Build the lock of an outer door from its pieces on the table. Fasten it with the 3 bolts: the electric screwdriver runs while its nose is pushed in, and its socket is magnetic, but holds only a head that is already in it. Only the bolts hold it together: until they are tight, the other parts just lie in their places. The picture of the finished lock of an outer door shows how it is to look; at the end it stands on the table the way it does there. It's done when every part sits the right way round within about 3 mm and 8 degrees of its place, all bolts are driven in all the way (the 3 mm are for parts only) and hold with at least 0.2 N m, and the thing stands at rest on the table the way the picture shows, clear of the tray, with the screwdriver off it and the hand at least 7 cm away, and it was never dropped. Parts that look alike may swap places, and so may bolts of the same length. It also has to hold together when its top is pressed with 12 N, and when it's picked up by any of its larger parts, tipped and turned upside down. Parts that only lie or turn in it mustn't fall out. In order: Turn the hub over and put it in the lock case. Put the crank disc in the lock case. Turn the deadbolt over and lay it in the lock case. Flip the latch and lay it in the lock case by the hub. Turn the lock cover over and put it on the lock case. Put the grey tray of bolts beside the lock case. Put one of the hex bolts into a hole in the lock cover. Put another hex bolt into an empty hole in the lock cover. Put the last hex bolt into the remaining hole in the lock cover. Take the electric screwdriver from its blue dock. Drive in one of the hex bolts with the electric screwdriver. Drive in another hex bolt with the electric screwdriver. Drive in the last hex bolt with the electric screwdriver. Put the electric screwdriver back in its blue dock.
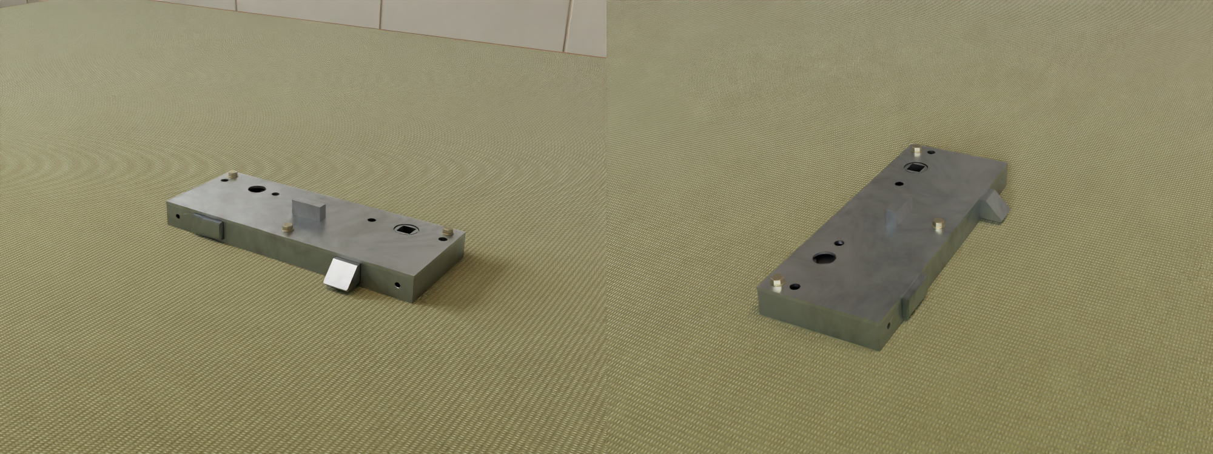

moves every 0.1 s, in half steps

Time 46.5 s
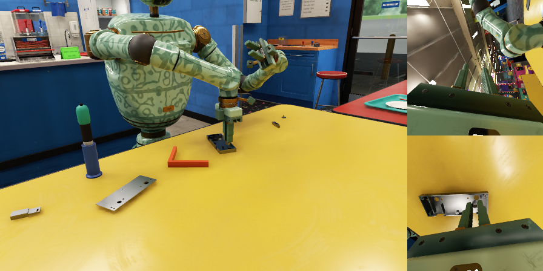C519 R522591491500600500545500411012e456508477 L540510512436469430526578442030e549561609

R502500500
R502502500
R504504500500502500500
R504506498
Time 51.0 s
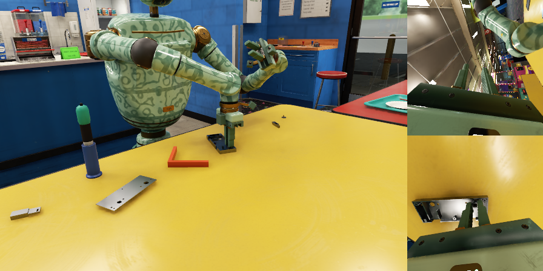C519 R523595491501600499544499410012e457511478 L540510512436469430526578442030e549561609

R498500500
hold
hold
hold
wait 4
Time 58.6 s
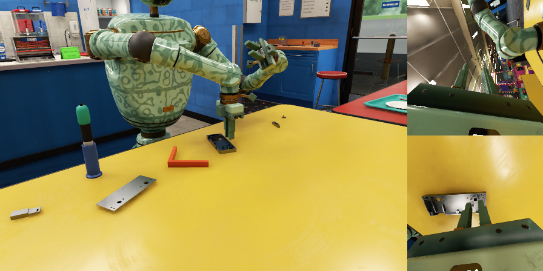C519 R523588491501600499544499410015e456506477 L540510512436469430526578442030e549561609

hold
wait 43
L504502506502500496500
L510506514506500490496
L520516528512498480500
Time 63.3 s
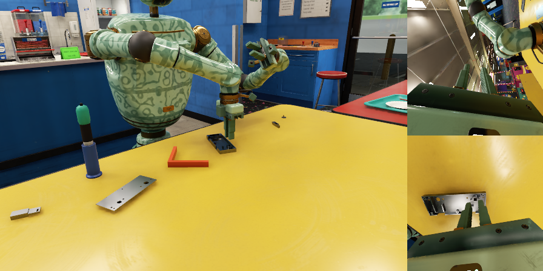C519 R523588491501600499544499410015e456506477 L541511513435473429528578444026e551560610

L532530544520498468500
L542542556526498458500
L548552564528500452500
L548558568530502450500
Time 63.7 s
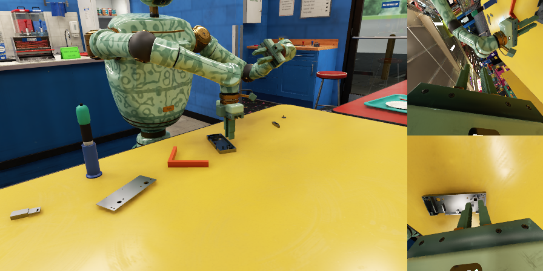C519 R523588491501600499544499410015e456506477 L551521526433509426554574460026e559549623

L546558568530504452500
L546560568530504452500
L550562566528506454500
L552564566528508456500
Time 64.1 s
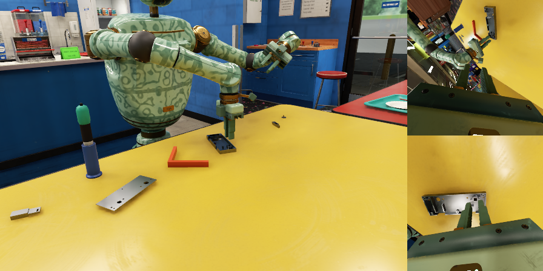C519 R523588491501600499544499410015e456506477 L562535541440546434576559471026e563537635

L552566568530508456500
L554566568530508456500
L554566566530510458500
L554568564532512458500
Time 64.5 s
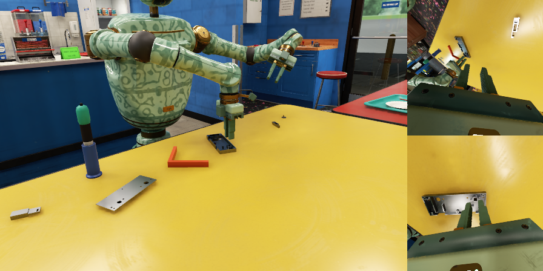C519 R523588491501600499544499410015e456506477 L573549555455575451589538476026e564529641

L552570566532512458500
L550572566532512460500
L550572564532512464500
L550570562532512464500e494508508
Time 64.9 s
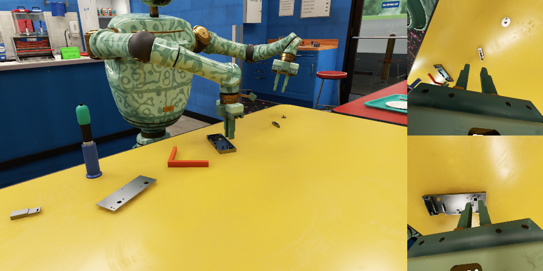C519 R523588491501600499544499410015e456506477 L585564569475593474595518475026e563527644

L550568562530512466500
L546566560528512468500
L540562556528512472500
L530550542522508478500
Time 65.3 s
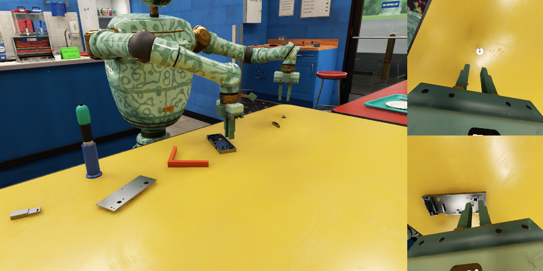C519 R523588491501600499544499410015e456506477 L594578581495600495595503468026e562529646

L520534526514506484500
L510518512508504492500
hold
hold
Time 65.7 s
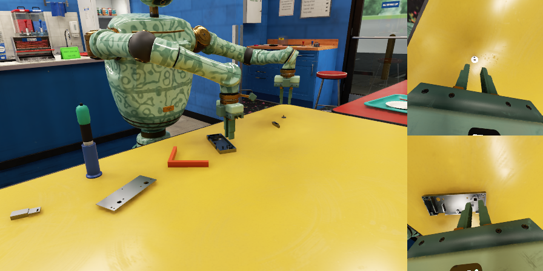C519 R523588491501600499544499410015e456506477 L597581584500600500594500466026e561530646

hold
hold
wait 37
R498498498 L500500500500498498484
R494492492 L500502500500494498500
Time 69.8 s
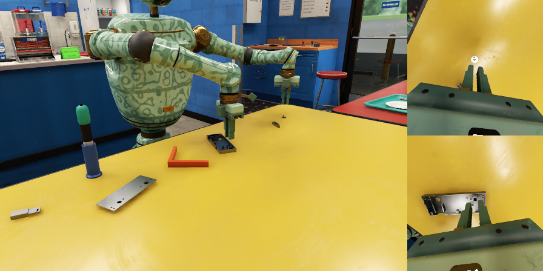C519 R523588490501600499544499410015e456506477 L597582584501600500594499467009e561530646

R486484480 L498504500500488500500
R476476462 L498506502500480500500
R468470446 L500508502500474500500
R460470436 L500510500500470500500
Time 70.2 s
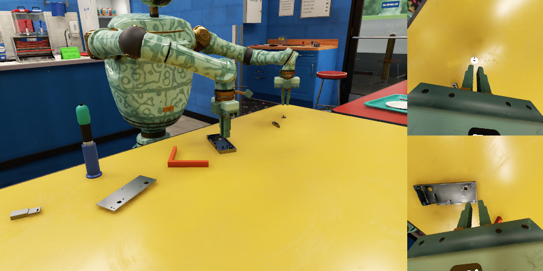C519 R518582481501600499544499410015e450503472 L597583584501600500598499482009e561530646

R456472430 L498512500500466500500
R454478428 L498516500500466500500
R454484428 L500516500500466500500
R454492426 L500518500500466500500
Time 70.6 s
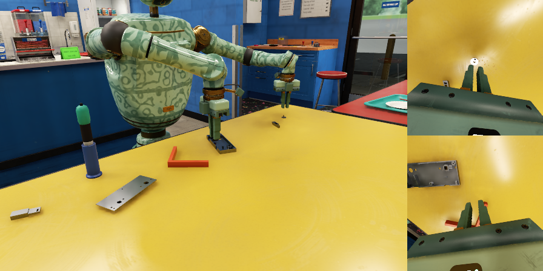C519 R508578466501600499544499410015e440499465 L597587583500600500600500508009e561531646

R454498426 L500518500500466500500
R454506428 L500518500500468500500e496512498
R456512430 L500514502500472500500
R462518436 L498510502500480500500
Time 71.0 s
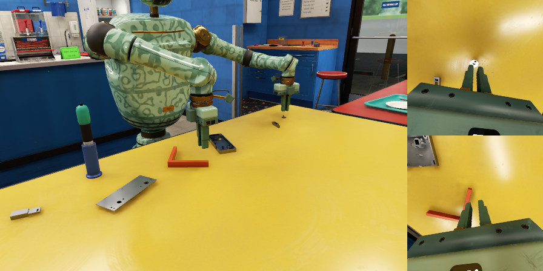C519 R499580451501600500544499410015e431500461 L597590583500600500595500530009e561533645

R468518446 L498506502500488498500
R478516462
R488510478
R494504492
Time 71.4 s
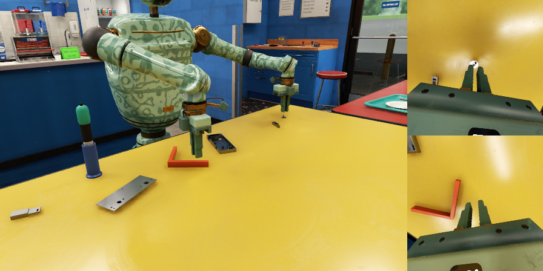C519 R495583444501600500544499410015e428502460 L596591583501600500594499533009e560533646

R498500498
hold
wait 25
L500500500
L500502500
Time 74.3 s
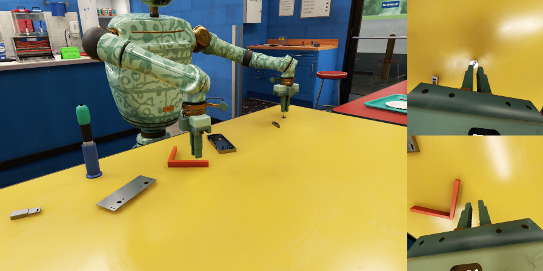C519 R495583443501600499544499410015e428502460 L597591583501600500594499533009e560533646

L500504500
L498506502
L498508502
L500510502
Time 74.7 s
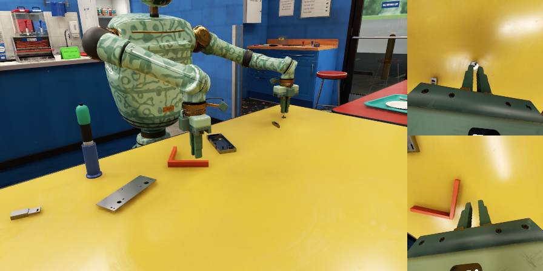C519 R495583443501600499544499410015e428502460 L596593584501600500594499533009e560533646

L500510500
L500510500
L498510500
L498510502
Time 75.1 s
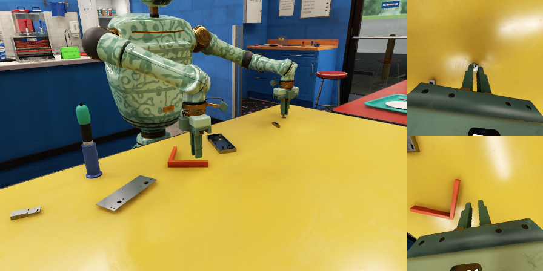C519 R495583443501600499544499410015e428502460 L596595583501600500594499533009e560535645

L498510502
L500510500
L500510498
L500510500
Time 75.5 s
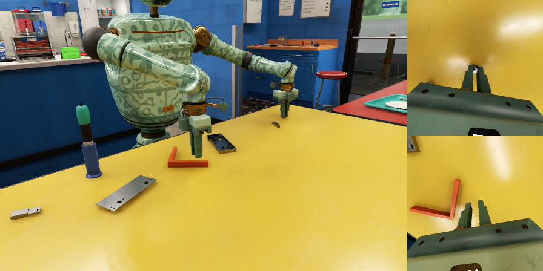C519 R495583443501600499544499410015e428502460 L596598583501600500594499533009e559536645

L498510502
L500498500
L500498502
hold
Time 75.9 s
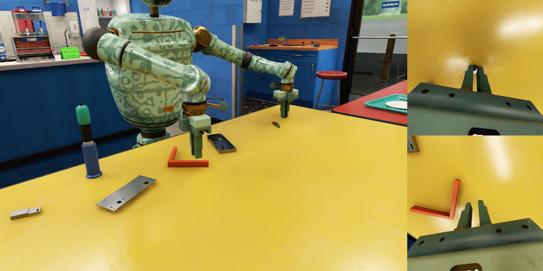C519 R495583443501600499544499410015e428502460 L597598583501600500594499533009e559536645

hold
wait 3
L498498500
L498494500
hold
